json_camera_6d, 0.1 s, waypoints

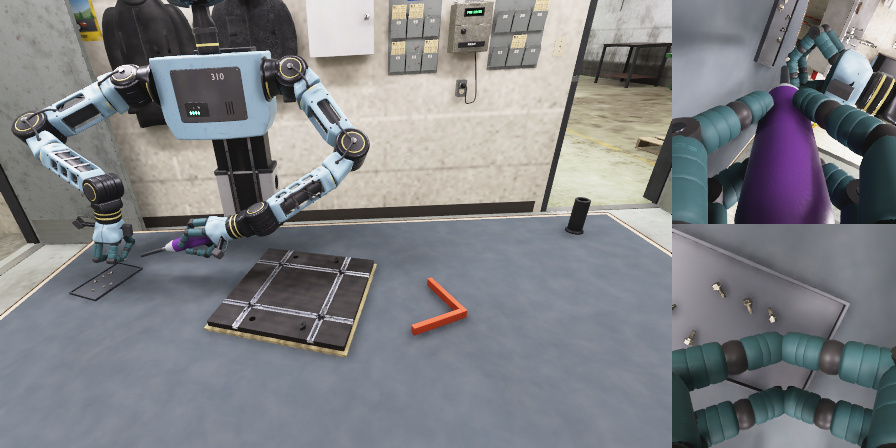R -607 106 978, -14 88 45, -3 -46 89, 0, tips 19 -6 107, 19 5 107, -19 5 107, -19 -5 107. L -389 47 929, -93 27 24, -36 -67 -65, 11, tips 21 13 130, 19 -14 130, -19 -7 128, -19 7 128. Base. Camera 548, -5 -89 -46
{"right": {"position": [-0.607, 0.106, 0.978], "rotation": [-0.990, -0.109, -0.087, -0.028, -0.458, 0.889], "gripper": 0.000, "thumb": [0.019, -0.006, 0.107], "index": [0.019, 0.005, 0.107], "middle": [-0.019, 0.005, 0.107], "ring": [-0.019, -0.005, 0.107]}, "left": {"position": [-0.389, 0.047, 0.929], "rotation": [0.013, 0.693, -0.721, -0.361, -0.669, -0.650], "gripper": 0.011, "thumb": [0.021, 0.013, 0.130], "index": [0.019, -0.014, 0.130], "middle": [-0.019, -0.007, 0.128], "ring": [-0.019, 0.007, 0.128]}, "base": [0.000, 0.000, 0.000]}

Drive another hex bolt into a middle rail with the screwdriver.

{"right": {"position": [-0.608, 0.103, 0.982], "rotation": [-0.986, -0.167, 0.008, 0.086, -0.461, 0.884], "gripper": 0.000, "thumb": [0.019, 0.000, 0.103], "index": [0.019, -0.003, 0.100], "middle": [-0.019, -0.003, 0.100], "ring": [-0.019, 0.004, 0.100]}, "left": {"position": [-0.412, 0.054, 0.938], "rotation": [0.020, 0.726, -0.688, -0.323, -0.646, -0.691], "gripper": 0.000, "thumb": [0.019, 0.000, 0.124], "index": [0.018, 0.007, 0.120], "middle": [-0.020, 0.007, 0.120], "ring": [-0.020, -0.006, 0.121]}, "base": [0.000, -0.001, 0.000]}
